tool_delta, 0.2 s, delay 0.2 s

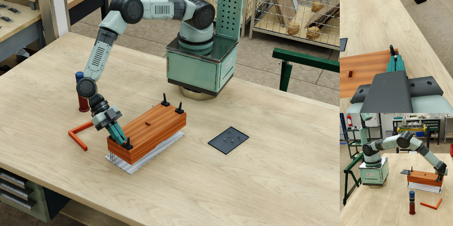R -172 1099 1282, 56 66 -50, -66 -2 -75, 6. Camera 1239, 0 61 80, 100 0 0

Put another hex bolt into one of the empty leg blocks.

R500502500500500500494
